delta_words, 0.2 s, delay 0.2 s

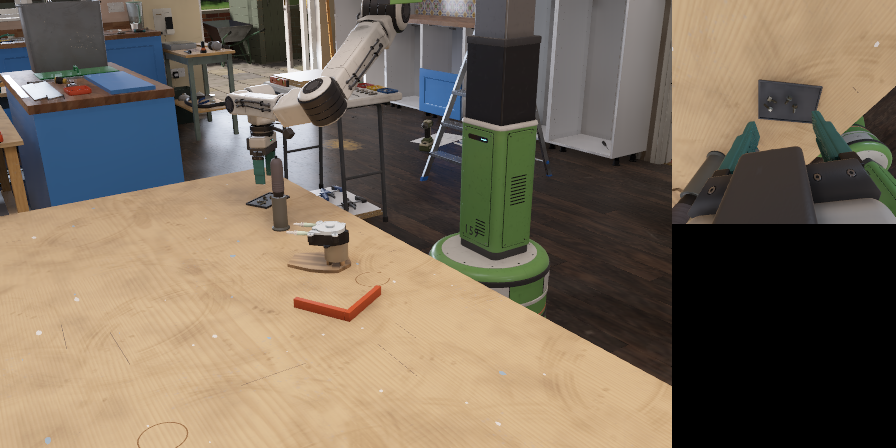R -226 562 1884, 0 100 0, 27 0 96, 76. Base. Camera 645, -1 36 93, 100 4 0

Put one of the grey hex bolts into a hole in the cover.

R right 2 down 6 away 3 tipnear 3 cw 2 tipright 6 close 40 B500500500
